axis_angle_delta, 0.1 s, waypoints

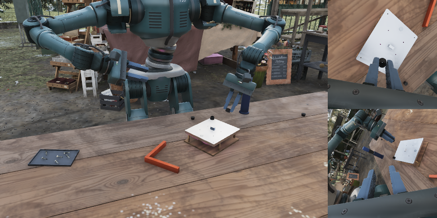R 395 -193 286, 0 94 -34, 71 -24 -66, 29. L 459 123 140, 0 -36 -93, -70 -66 25, 16. Base. Camera 1267 -440 557, -86 31 -41, 34 94 0

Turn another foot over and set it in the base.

right position: 0.0 0.0 0.0
left position: 1.5 2.4 -3.1; rotation: 1.00 0.00 0.00 16.3; gripper: 0.9
base: 0.1 0.0 0.0
